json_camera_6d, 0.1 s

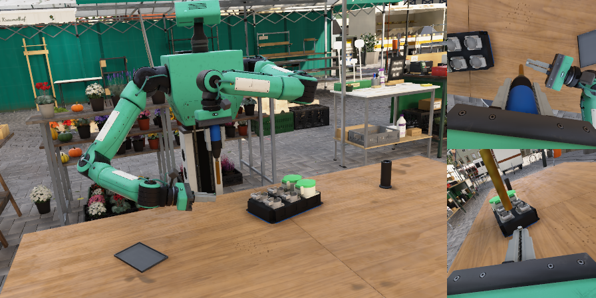R -39 164 1259, 96 8 26, 22 36 -91, 3. L -25 -11 1222, 8 96 25, -94 16 -29, 36. Base. Camera 600, -7 -96 -27
{"right": {"position": [-0.039, 0.164, 1.259], "rotation": [0.167, -0.928, -0.332, 0.217, 0.363, -0.906], "gripper": 0.003}, "left": {"position": [-0.025, -0.011, 1.222], "rotation": [0.322, 0.211, -0.923, -0.943, 0.156, -0.293], "gripper": 0.036}, "base": [0.000, 0.000, 0.000]}

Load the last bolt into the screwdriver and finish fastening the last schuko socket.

{"right": {"position": [-0.024, 0.144, 1.263], "rotation": [0.080, -0.966, -0.246, 0.241, 0.258, -0.936], "gripper": 0.000}, "left": {"position": [-0.025, -0.012, 1.222], "rotation": [0.322, 0.211, -0.923, -0.943, 0.156, -0.293], "gripper": 0.000}, "base": [0.000, 0.000, 0.000]}
